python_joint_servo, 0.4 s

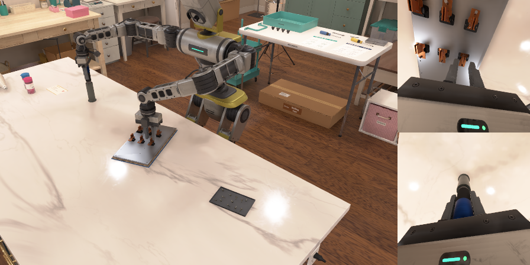R joints 82 88 -86 73 -89 87 -150, 353 -613 914, -1 0 -100, 71 71 0, 31. L joints 90 9 -113 85 -88 68 -81, 433 0 820, 0 2 -100, -39 92 1, 24. Torso joints 390. Base. Camera 1246 1035 1683, -62 -56 -54, -67 74 0
right.servo_j([1.433, 1.532, -1.501, 1.269, -1.556, 1.511, -2.620])
right.gripper.move(0.031)
left.servo_j([1.576, 0.155, -1.966, 1.484, -1.536, 1.192, -1.420])
left.gripper.move(0.024)
torso.move(0.390)
base.move(0.000, 0.000, 0.000)

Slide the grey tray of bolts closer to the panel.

right.servo_j([1.433, 1.532, -1.501, 1.268, -1.552, 1.508, -2.621])
right.gripper.move(0.000)
left.servo_j([1.637, 0.419, -2.002, 1.694, -1.593, 1.158, -1.022])
left.gripper.move(0.053)
